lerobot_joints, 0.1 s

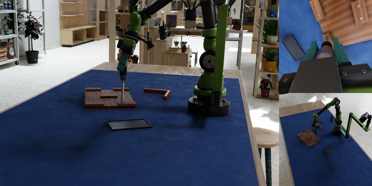R joints 11 5 4 121 12 53 -45, 371 26 164, 24 29 -93, 16 -95 -26, 37. Camera -34 1545 434, 20 -95 -23, -98 -21 2
{"j1.pos": 10.6, "j2.pos": 4.6, "j3.pos": 4.0, "j4.pos": 120.9, "j5.pos": 12.3, "j6.pos": 52.9, "j7.pos": -45.3, "grip.pos": 39}

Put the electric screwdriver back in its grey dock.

{"j1.pos": 16.0, "j2.pos": 8.7, "j3.pos": 2.0, "j4.pos": 119.1, "j5.pos": 19.5, "j6.pos": 59.5, "j7.pos": -59.0, "grip.pos": 0}
